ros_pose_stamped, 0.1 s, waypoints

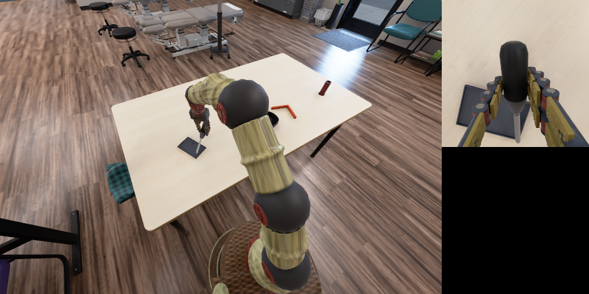R 698 199 81, 13 -6 -99, -40 -92 1, 36. Base. Camera 52 184 793, 58 -8 -81, -13 -99 0
pose: {position: {x: 0.6978, y: 0.1991, z: 0.0814}, orientation: {x: 0.977, y: -0.201, z: 0.070, w: 0.018}}
gripper: {position: 0.0356}
base: {forward: 0.0000, left: 0.0000, turn_left: 0.000}

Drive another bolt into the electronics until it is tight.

pose: {position: {x: 0.6982, y: 0.1992, z: 0.0832}, orientation: {x: 0.977, y: -0.201, z: 0.071, w: 0.018}}
gripper: {position: 0.0000}
base: {forward: -0.0003, left: -0.0001, turn_left: 0.000}
